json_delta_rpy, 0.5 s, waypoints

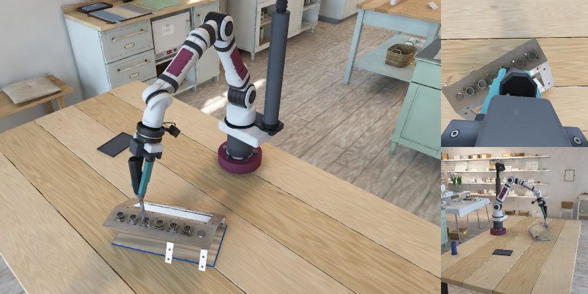R 488 58 228, 36 -3 -93, -11 -99 -1, 28. Camera 838 678 850, -59 -55 -59, -68 73 0

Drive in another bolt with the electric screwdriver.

{"arm": {"position": {"x": 18.0, "y": 37.6, "z": 23.7}, "rotation": {"roll": -6.3, "pitch": 5.2, "yaw": 0.2}, "grip": 0.00}}
